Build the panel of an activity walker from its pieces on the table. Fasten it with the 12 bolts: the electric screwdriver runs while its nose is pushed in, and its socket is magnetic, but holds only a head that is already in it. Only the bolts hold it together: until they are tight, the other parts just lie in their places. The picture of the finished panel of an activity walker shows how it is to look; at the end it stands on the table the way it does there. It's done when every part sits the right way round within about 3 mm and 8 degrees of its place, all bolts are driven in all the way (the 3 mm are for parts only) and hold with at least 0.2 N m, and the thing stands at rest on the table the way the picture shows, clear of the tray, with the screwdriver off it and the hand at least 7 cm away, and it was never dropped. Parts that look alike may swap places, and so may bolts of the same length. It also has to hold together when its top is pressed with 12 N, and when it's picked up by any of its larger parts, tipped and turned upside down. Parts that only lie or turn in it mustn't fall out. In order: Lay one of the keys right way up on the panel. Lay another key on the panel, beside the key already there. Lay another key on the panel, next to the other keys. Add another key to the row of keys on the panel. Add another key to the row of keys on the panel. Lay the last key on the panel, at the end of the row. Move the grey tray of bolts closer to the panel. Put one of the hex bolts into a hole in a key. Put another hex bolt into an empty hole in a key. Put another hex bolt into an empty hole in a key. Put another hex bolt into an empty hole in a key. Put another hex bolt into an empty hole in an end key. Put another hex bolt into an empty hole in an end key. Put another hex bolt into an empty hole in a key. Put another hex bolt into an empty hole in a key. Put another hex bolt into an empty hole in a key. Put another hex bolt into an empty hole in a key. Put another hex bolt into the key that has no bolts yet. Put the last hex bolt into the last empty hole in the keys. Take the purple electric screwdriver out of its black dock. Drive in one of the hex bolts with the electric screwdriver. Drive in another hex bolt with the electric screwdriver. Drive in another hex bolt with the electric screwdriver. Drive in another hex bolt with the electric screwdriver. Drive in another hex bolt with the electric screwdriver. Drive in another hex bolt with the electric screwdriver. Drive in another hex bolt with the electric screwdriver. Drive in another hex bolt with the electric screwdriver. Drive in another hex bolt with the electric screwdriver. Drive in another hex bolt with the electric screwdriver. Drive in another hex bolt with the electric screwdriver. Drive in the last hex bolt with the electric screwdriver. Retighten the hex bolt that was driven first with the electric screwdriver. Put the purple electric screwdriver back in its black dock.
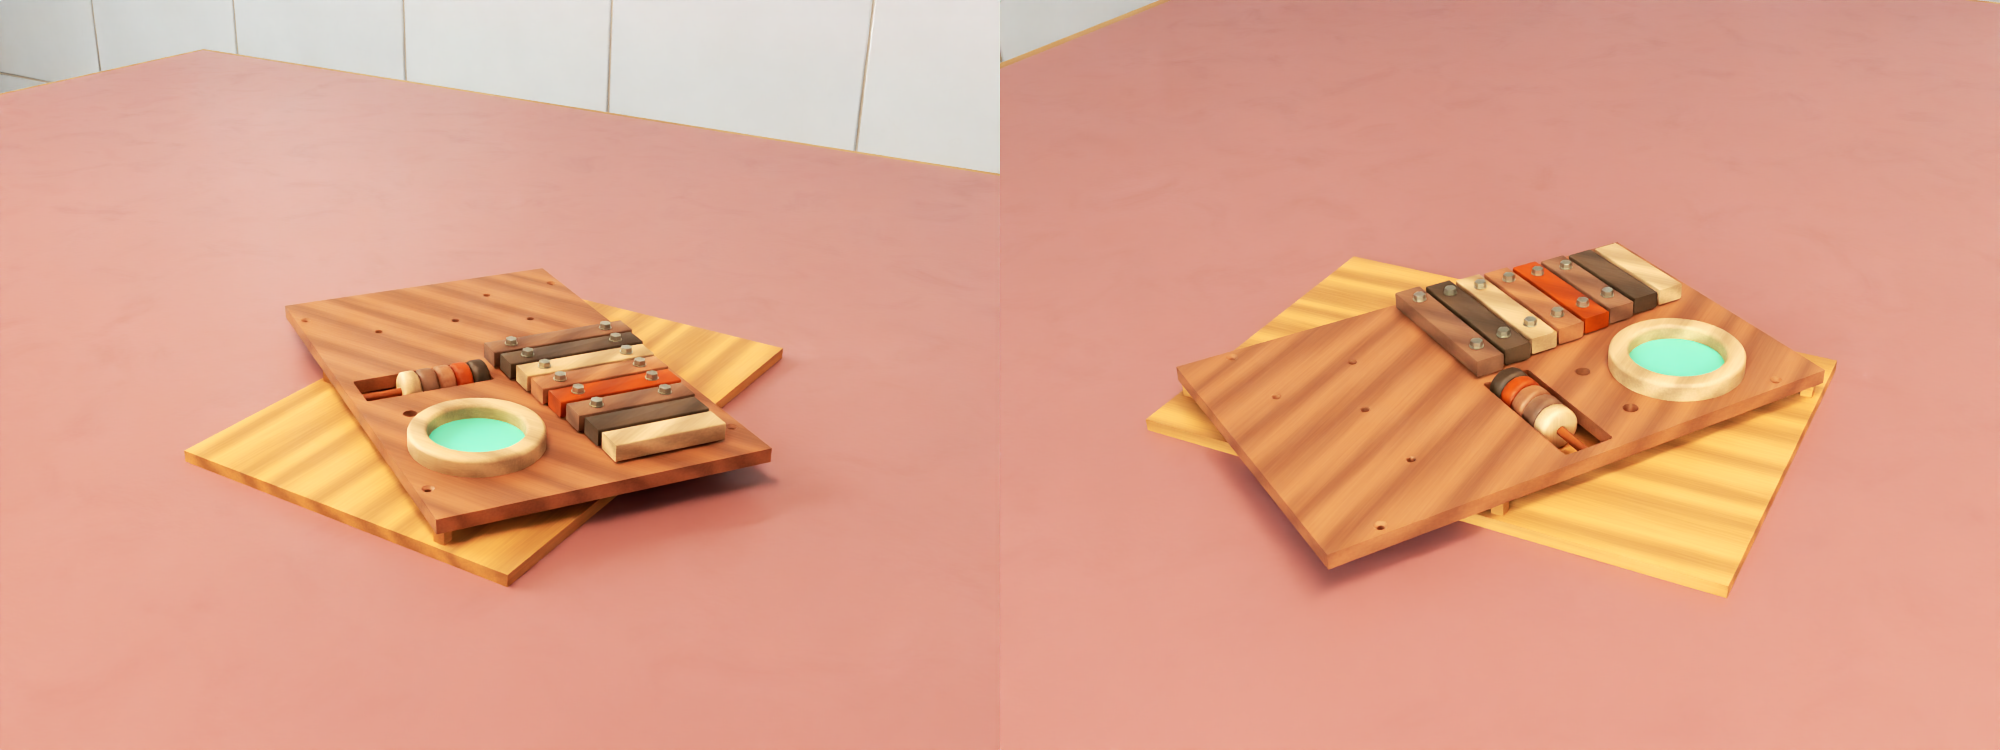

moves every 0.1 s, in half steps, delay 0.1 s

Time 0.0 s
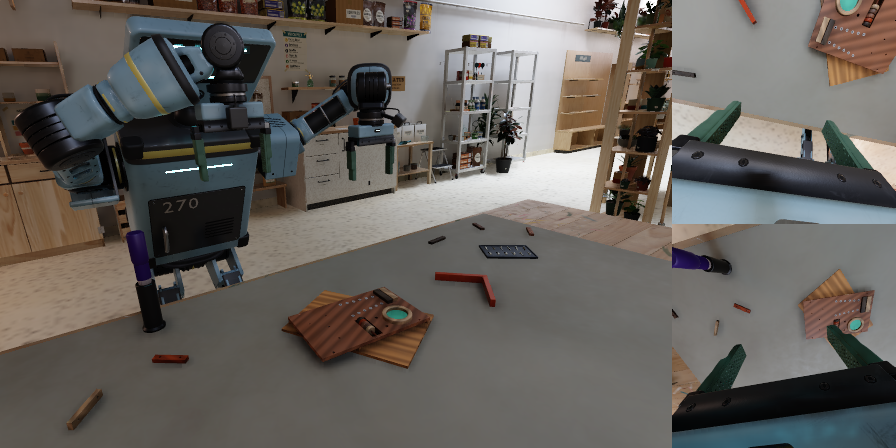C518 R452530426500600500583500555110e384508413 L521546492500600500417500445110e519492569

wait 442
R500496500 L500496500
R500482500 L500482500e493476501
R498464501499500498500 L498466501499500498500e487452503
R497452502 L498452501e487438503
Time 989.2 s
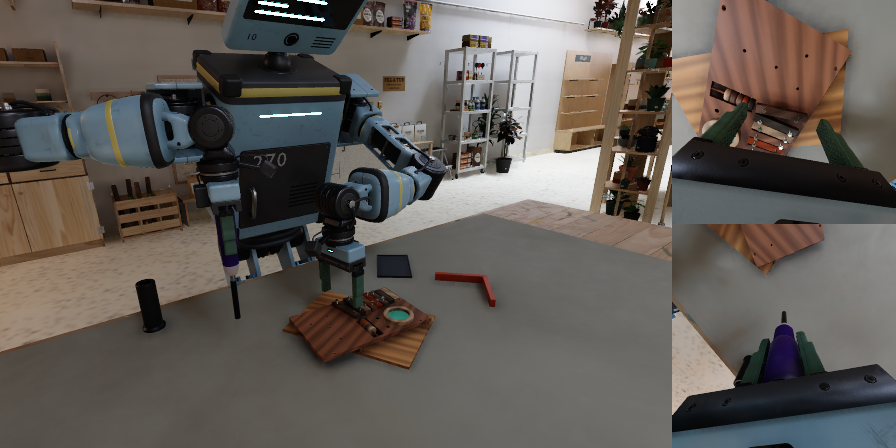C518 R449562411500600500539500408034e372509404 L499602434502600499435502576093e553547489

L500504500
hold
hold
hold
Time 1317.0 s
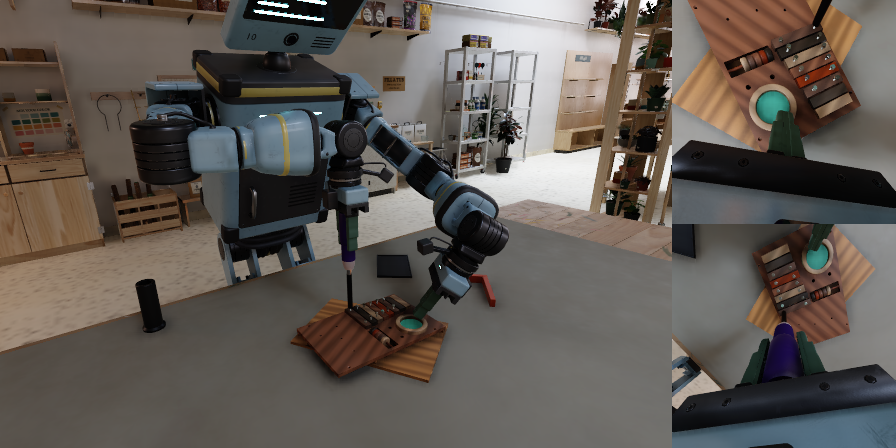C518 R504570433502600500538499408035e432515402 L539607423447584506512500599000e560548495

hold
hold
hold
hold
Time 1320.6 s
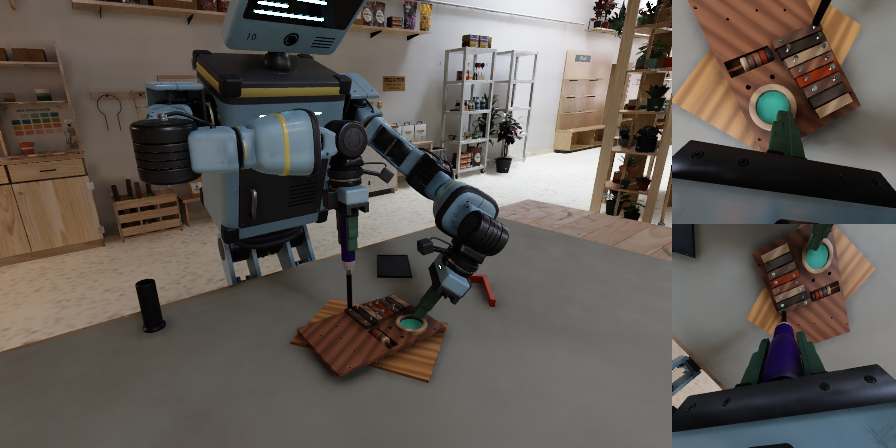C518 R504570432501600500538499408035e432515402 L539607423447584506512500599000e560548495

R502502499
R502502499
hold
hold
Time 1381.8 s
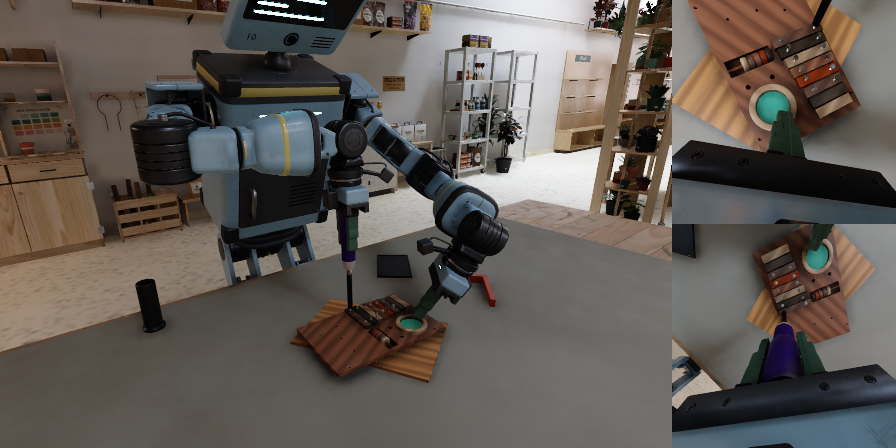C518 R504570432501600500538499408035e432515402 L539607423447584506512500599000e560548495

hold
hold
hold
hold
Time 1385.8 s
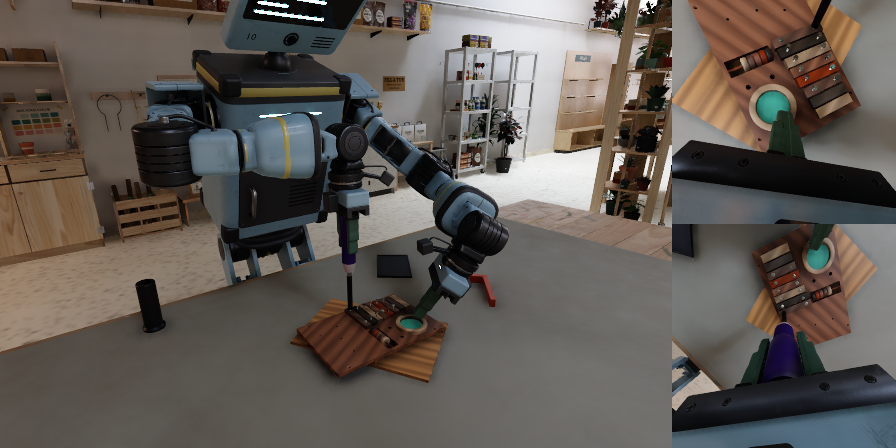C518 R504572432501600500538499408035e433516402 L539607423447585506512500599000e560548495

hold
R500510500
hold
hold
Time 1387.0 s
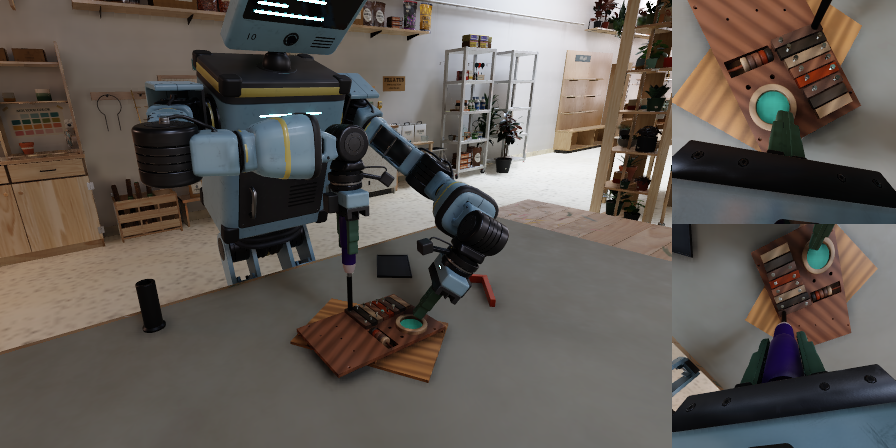C518 R504572433501600499538499408035e433516402 L539607423447585506512500599000e560548495

hold
R500510497
hold
hold
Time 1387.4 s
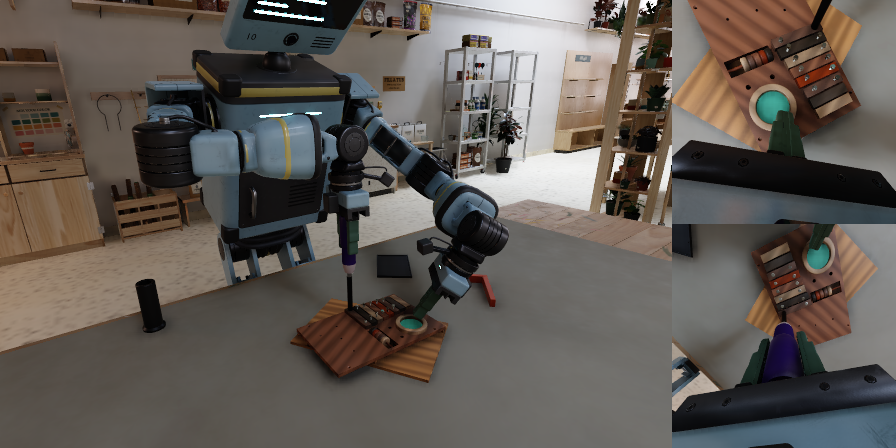C518 R504573432501600500538499408035e433516402 L539607423447585506512500599000e560548495

hold
hold
hold
hold
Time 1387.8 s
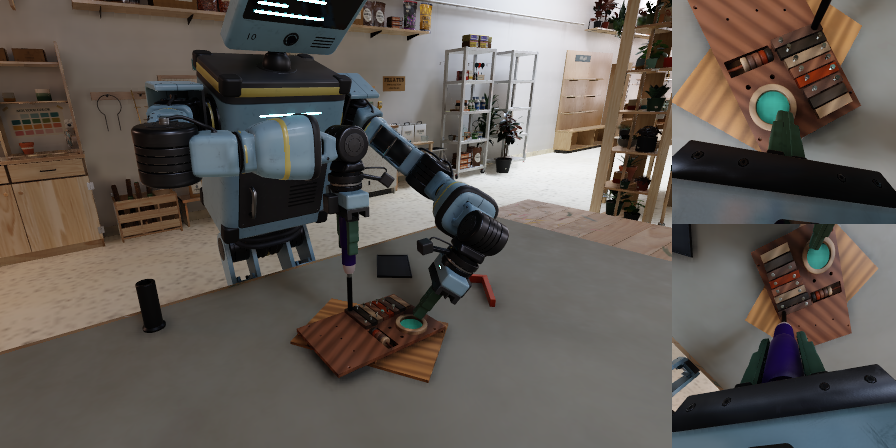C518 R504573432501600500538499408035e433516402 L539607423447585506512500599000e560548495

hold
hold
hold
hold
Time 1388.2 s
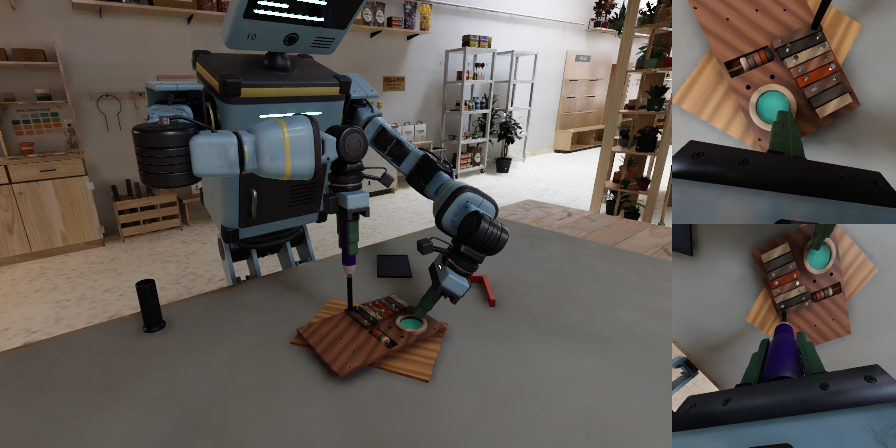C518 R504573432501600500538499408035e433516402 L539607423447585506512500599000e560548495

R502510499
hold
hold
hold
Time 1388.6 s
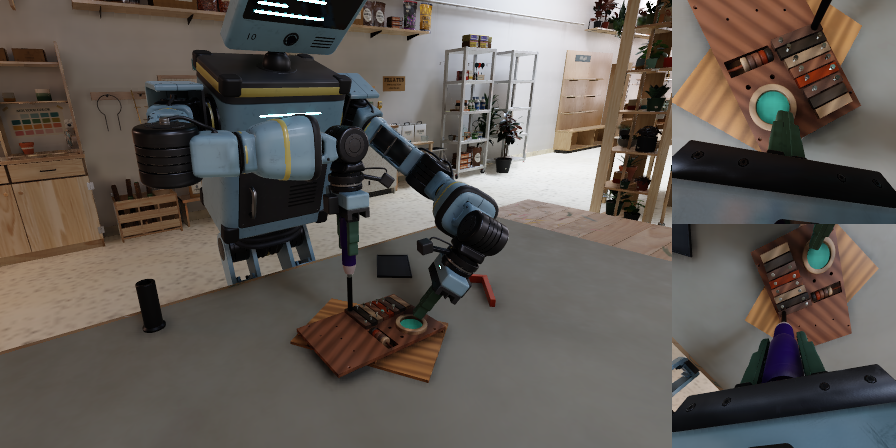C518 R504573432501600500538499408035e433516402 L539607423447585506512500599000e560548495

R499506498
R500502500
R502500499
R502500499
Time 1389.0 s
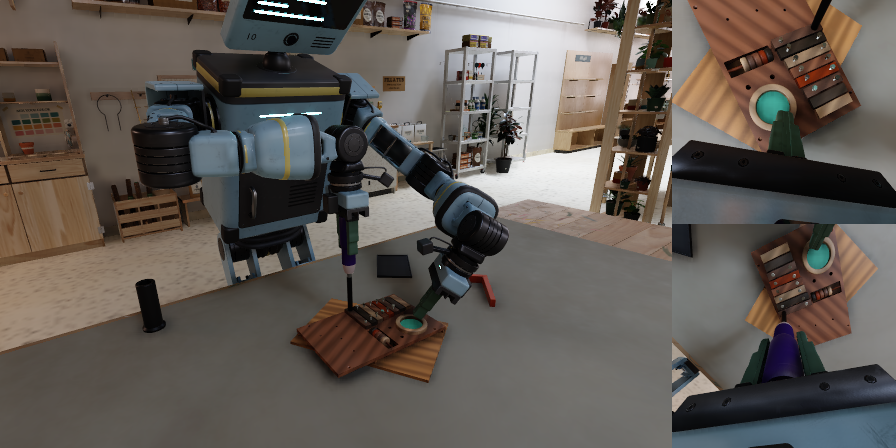C518 R504572433501600499538499408035e433516402 L539607423447585506512500599000e560548495

hold
R502502499
hold
hold
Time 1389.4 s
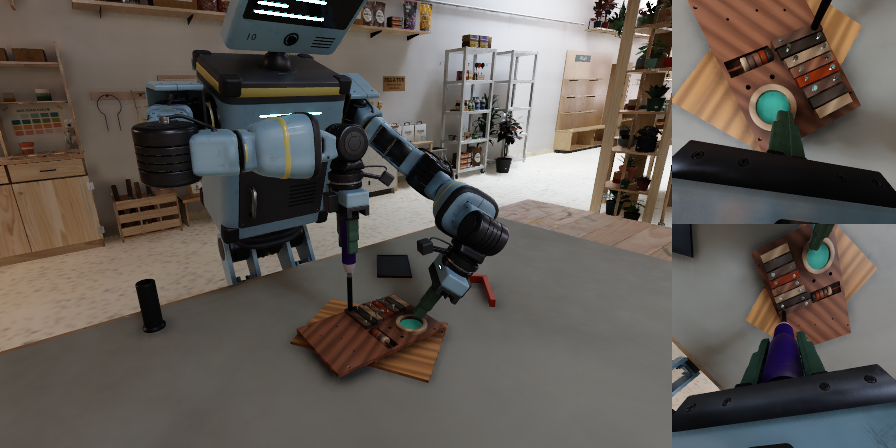C518 R504572432501600500538499408035e433516402 L539607423447584506512500599000e560548495

hold
hold
hold
hold
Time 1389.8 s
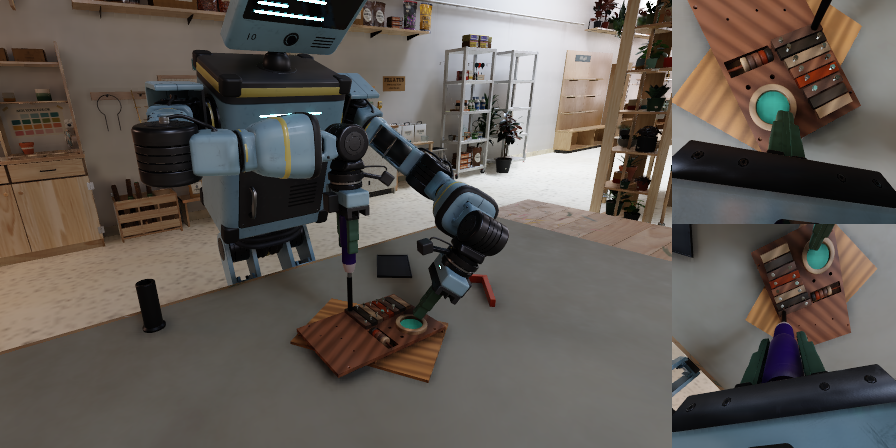C518 R504572432501600500538499408035e433516402 L539607423447584506512500599000e560548495

hold
hold
hold
hold
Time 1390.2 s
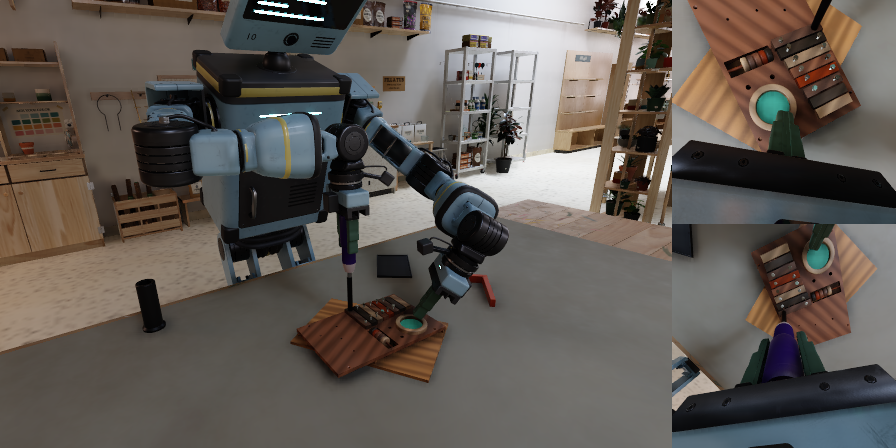C518 R504572433501600499538499408035e433516402 L539607423447584506512500599000e560548495

hold
hold
hold
hold
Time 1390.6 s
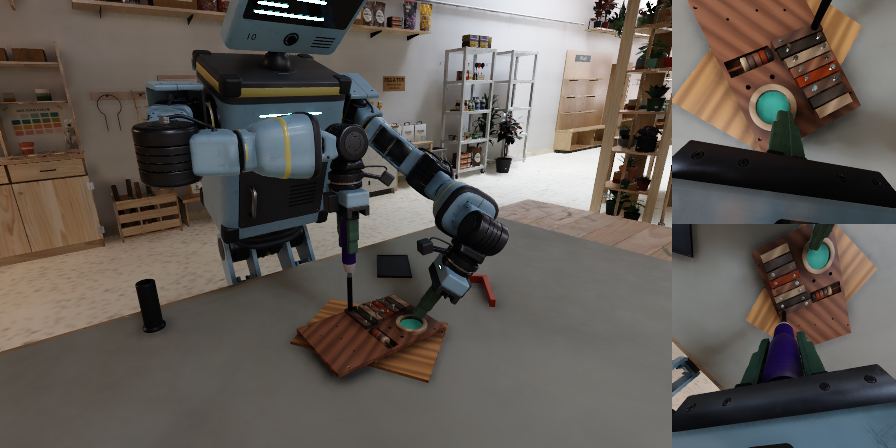C518 R504572433501600499538499408035e433516402 L539607423447584506512500599000e560548495

hold
hold
hold
hold
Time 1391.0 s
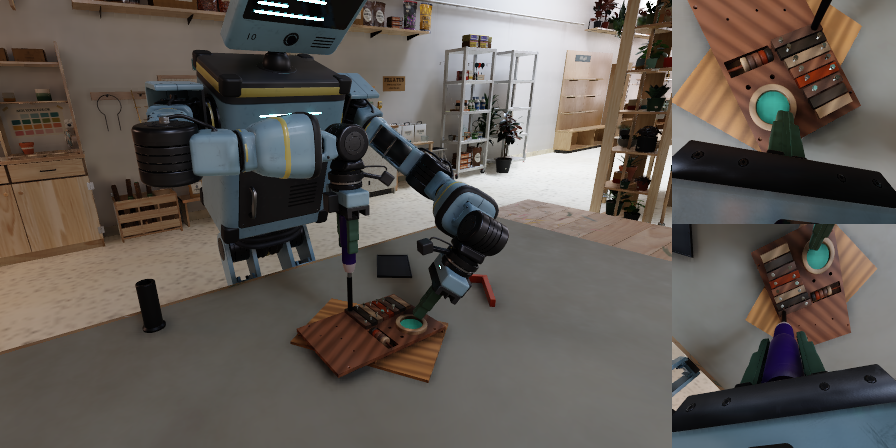C518 R504572433501600499538499408035e433516402 L539607423447584506512500599000e560548495

hold
hold
hold
hold
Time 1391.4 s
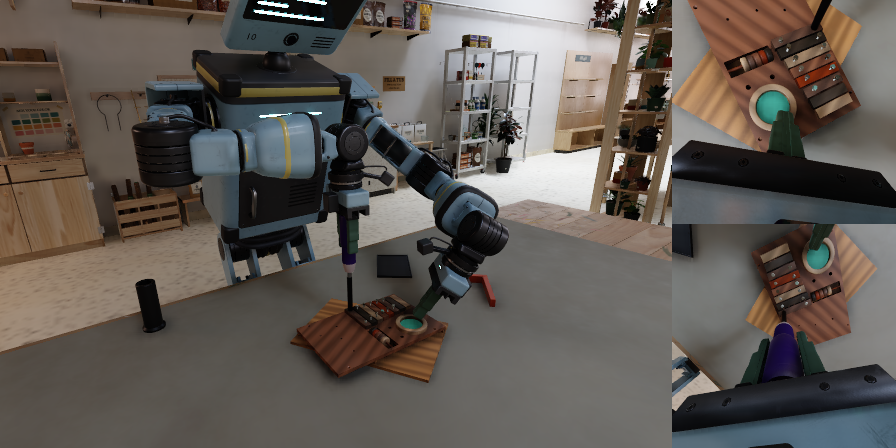C518 R504572433501600499538499408035e433516402 L539607423447584506512500599000e560548495

hold
hold
hold
hold
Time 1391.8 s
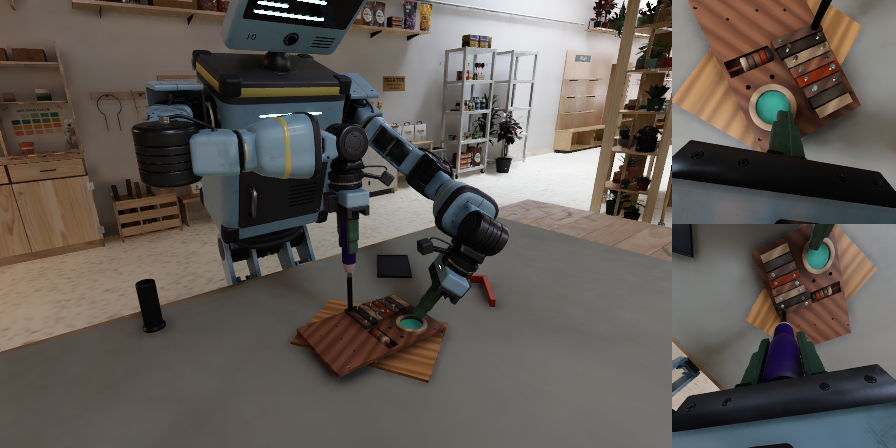C518 R504572433501600499538499408035e433516402 L539607423447584506512500599000e560548495

hold
hold
hold
hold
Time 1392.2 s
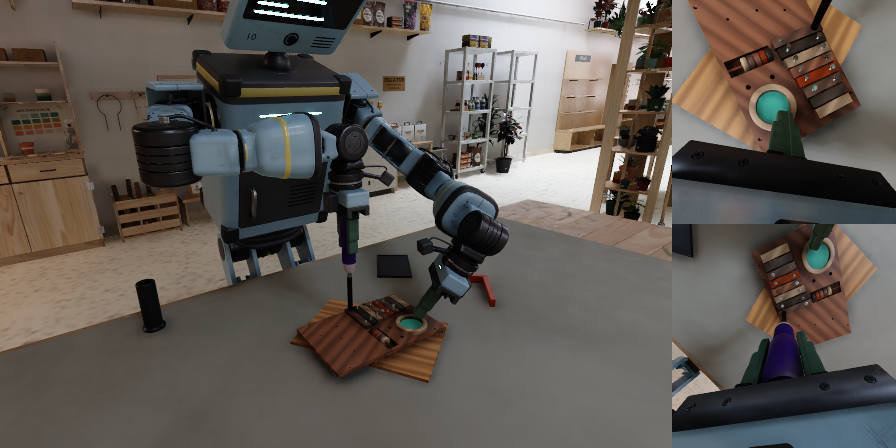C518 R504572433501600499538499408035e433516402 L539607423447584506512500599000e560548495

hold
hold
hold
hold
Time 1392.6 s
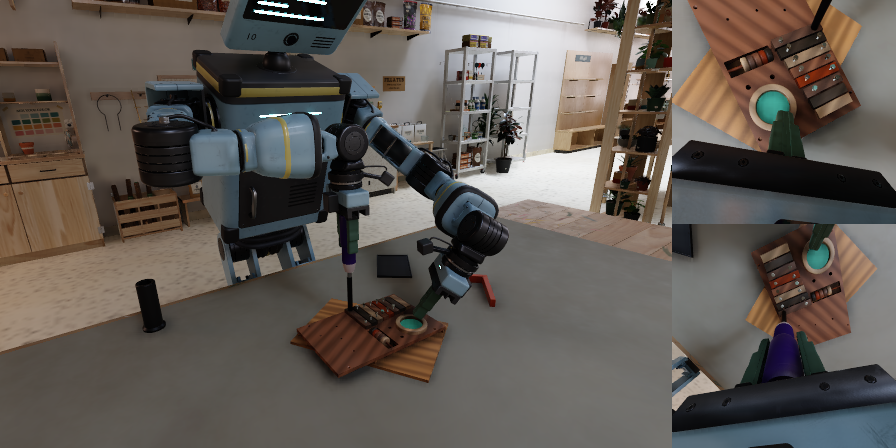C518 R504572433501600499538499408035e433516402 L539607423447584506512500599000e560548495

hold
hold
hold
hold
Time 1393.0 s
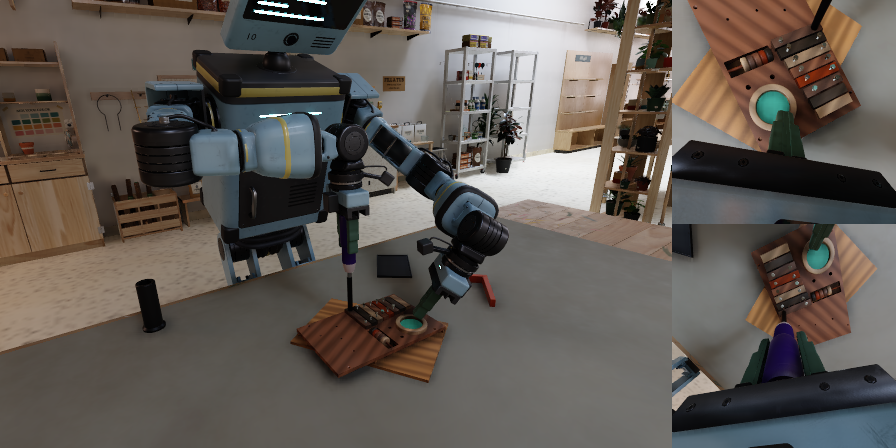C518 R504572433501600499538499408035e433516402 L539607423447584506512500599000e560548495

hold
hold
hold
hold
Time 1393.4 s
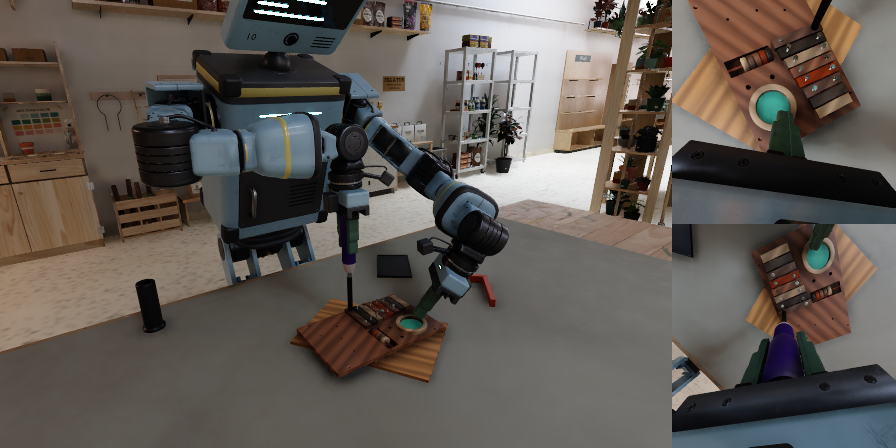C518 R504572433501600499538499408035e433516402 L539607423447584506512500599000e560548495

hold
hold
hold
hold
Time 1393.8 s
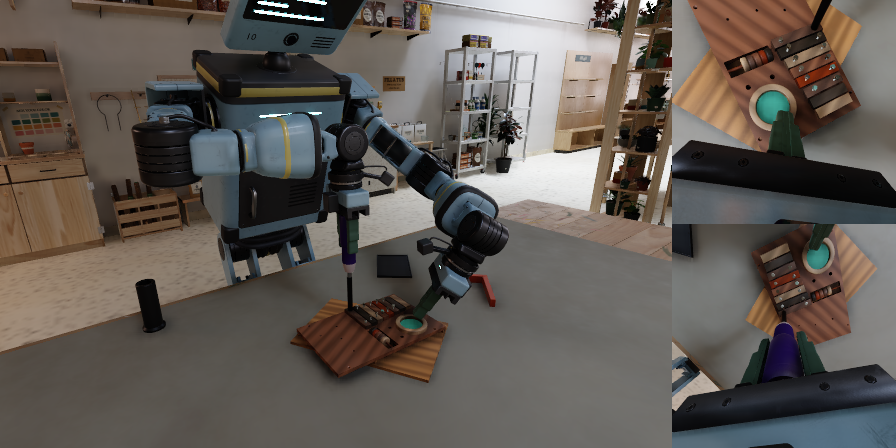C518 R504572433501600499538499408035e433516402 L539607423447584506512500599000e560548495

hold
hold
hold
hold
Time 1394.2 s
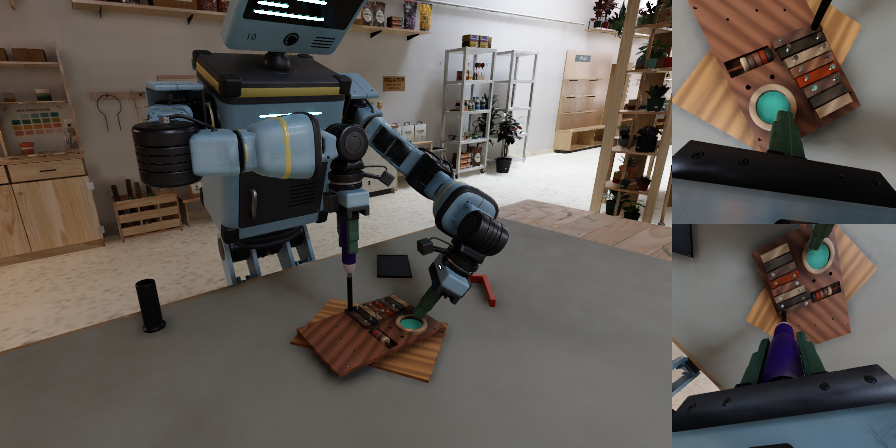C518 R504572433501600499538499408035e433516402 L539607423447584506512500599000e560548495

hold
hold
hold
hold
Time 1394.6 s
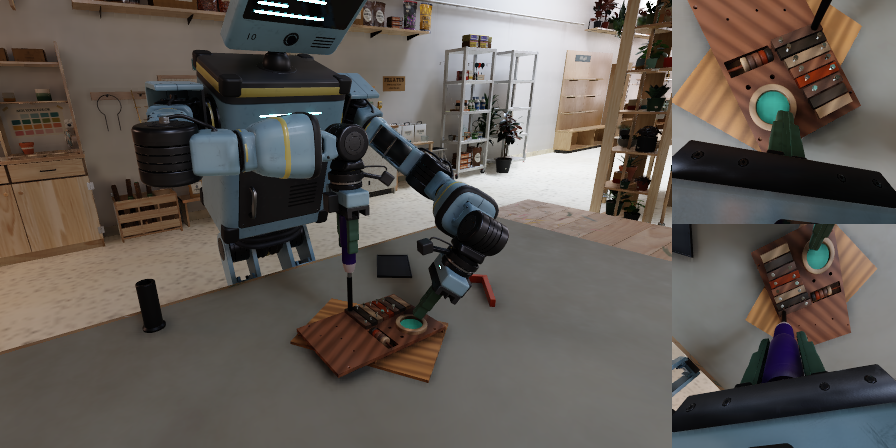C518 R504572433501600499538499408035e433516402 L539607423447584506512500599000e560548495

hold
hold
hold
hold
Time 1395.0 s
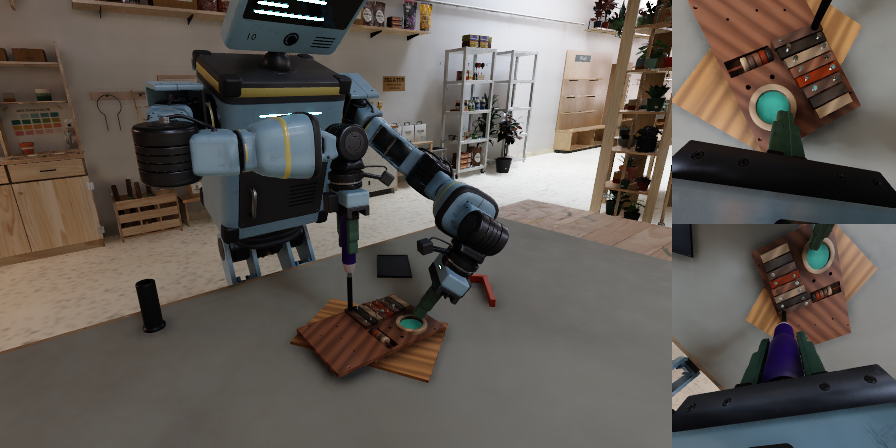C518 R504572433501600499538499408035e433516402 L539607423447584506512500599000e560548495

hold
hold
hold
hold
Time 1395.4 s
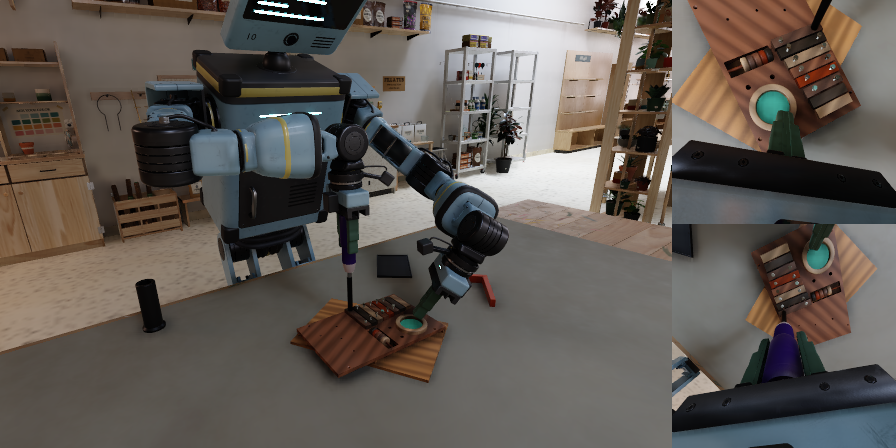C518 R504572433501600499538499408035e433516402 L539607423447584506512500599000e560548495

hold
hold
hold
hold
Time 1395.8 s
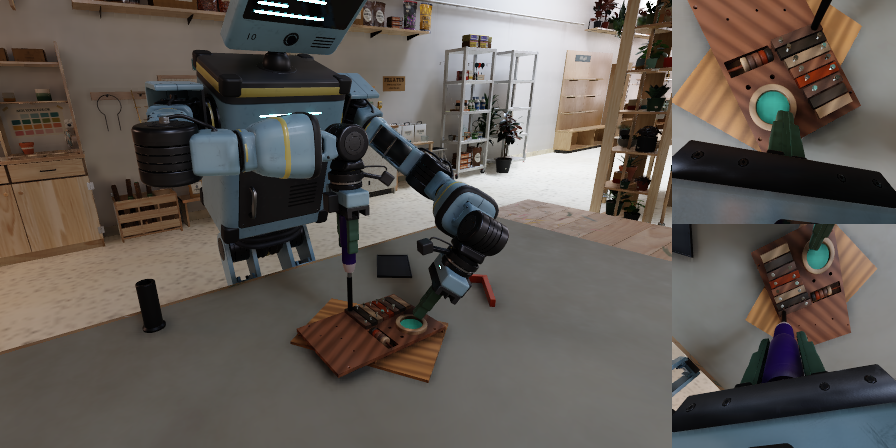C518 R504572433501600499538499408035e433516402 L539607423447584506512500599000e560548495

hold
hold
hold
hold
